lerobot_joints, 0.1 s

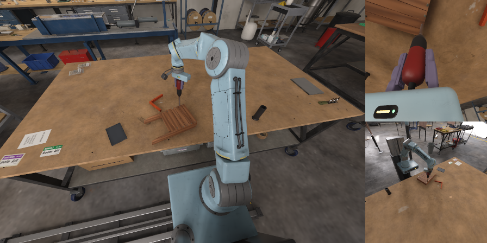R joints 8 39 26 76 -37 84 39, 632 81 224, -6 7 -100, 71 70 0, 30. Torso joints 456. Base. Camera 13 170 676, 60 -12 -79, -20 -98 0
{"j1.pos": 8.2, "j2.pos": 39.2, "j3.pos": 26.0, "j4.pos": 76.2, "j5.pos": -36.6, "j6.pos": 83.7, "j7.pos": 38.6, "grip.pos": 42, "t1.pos": 456.0, "forward.pos": 0.0, "left.pos": 0.0, "turn_left.pos": 0.0}

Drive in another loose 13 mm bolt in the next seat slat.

{"j1.pos": 8.1, "j2.pos": 39.5, "j3.pos": 26.0, "j4.pos": 76.5, "j5.pos": -36.5, "j6.pos": 83.2, "j7.pos": 38.8, "grip.pos": 0, "t1.pos": 455.8, "forward.pos": 0.0, "left.pos": 0.0, "turn_left.pos": 0.0}
